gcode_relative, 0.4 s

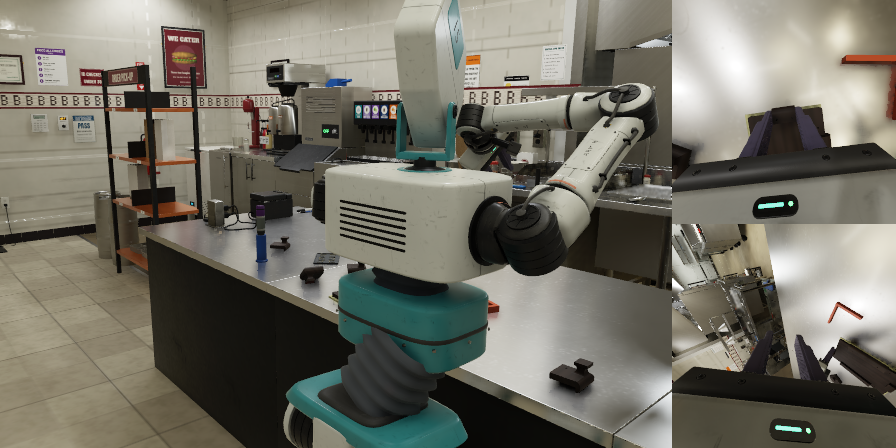R 465 98 428, 82 25 -51, -56 31 -77, 41. L 612 477 63, 25 -5 -97, -18 -98 1, 42. Base. Camera -738 -707 588, 63 75 -20, 77 -64 0

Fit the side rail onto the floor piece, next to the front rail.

T2 G91 G1 X0.2 Y0.0 Z-19.6 A0.2 B-0.4 C0.0 S32.3
